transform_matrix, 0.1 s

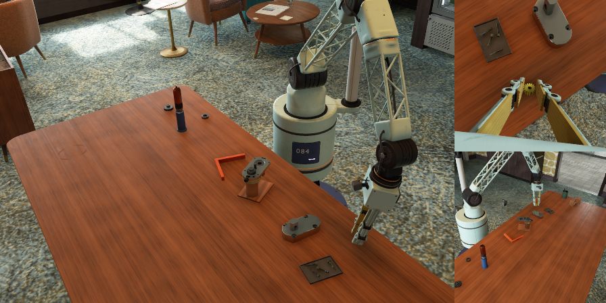R 758 120 49, -3 -21 -98, -99 11 1, 32. Base. Camera 1876 -179 1161, -82 -8 -57, -6 100 -6
matrix: -0.110 -0.993 -0.033 0.758 -0.971 0.114 -0.209 0.120 0.212 0.009 -0.977 0.049; gripper: 0.032
base: 0.000 0.000 0.000

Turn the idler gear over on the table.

matrix: -0.146 -0.987 -0.063 0.758 -0.914 0.159 -0.374 0.124 0.379 0.003 -0.925 0.048; gripper: 0.023
